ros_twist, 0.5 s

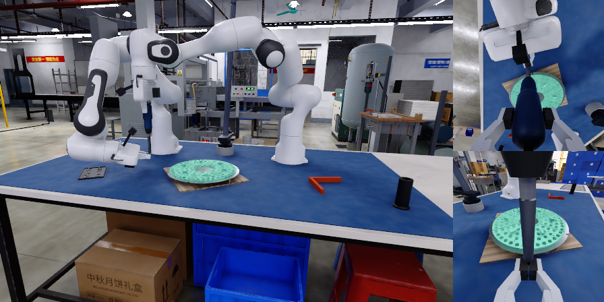R 493 -209 102, -46 87 -17, 88 47 0, 1. L 488 -202 288, 0 1 -100, -96 -26 0, 36. Camera 1406 326 380, -95 -21 -24, -22 97 1

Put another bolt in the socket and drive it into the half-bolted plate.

right_twist: {linear: {x: 0.000, y: 0.000, z: 0.001}, angular: {x: 0.00, y: 0.00, z: 0.00}}
right_gripper: {position: 0.000}
left_twist: {linear: {x: 0.002, y: 0.000, z: 0.006}, angular: {x: 0.00, y: 0.00, z: 0.18}}
left_gripper: {position: 0.027}
